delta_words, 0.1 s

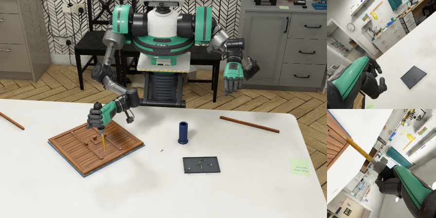R -319 818 1216, -100 9 -1, 1 9 -100, 0, tips 36 65 102, 20 37 69, 5 35 70, -9 30 67, -21 28 66. L 251 744 1278, -6 96 -26, 18 27 95, 4, tips 18 -33 106, 18 -61 108, 6 -44 74, -10 -40 66, -22 -39 59. Base. Camera 1027, 0 53 85, 100 0 0

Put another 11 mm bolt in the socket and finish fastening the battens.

R left 8 down 15 near 9 tipaway 3 ccw 1 tipleft 2t498505497i499506486m500508487r498510484l499512481 L right 2 up 1 tipaway 0t500500500i500500500m500500500r500500500l501500500 B500500500
